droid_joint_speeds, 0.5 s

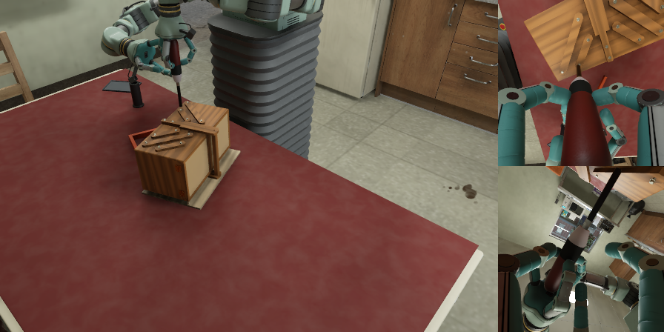R joints 59 37 -63 92 -54 61 -3, 490 6 317, -14 98 -10, -99 -14 0, 70, tips 0 -43 147, 37 21 147, -37 21 147. L joints 102 20 -89 97 -120 115 67, 496 53 328, 5 1 -100, 88 48 5, 26, tips 0 23 132, 20 -10 132, -16 -9 132. Torso joints 407. Base. Camera 1199 1000 835, -58 -54 -61, -67 74 -1

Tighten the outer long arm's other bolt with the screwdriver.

[-0.04, 0.15, 0.02, 0.12, 0.03, 0.18, -0.11, 0.51, 0.000, 0.000, 0.000, 0.000, 0.000, 0.000, 0.000, 0.000, 0.000, -0.02, -0.05, 0.09, 0.20, 0.01, 0.07, 0.37, 0.92, 0.000, 0.000, 0.000, 0.000, -0.001, 0.001, 0.000, 0.000, 0.000, 0.000, 0.000, 0.000, 0.000]
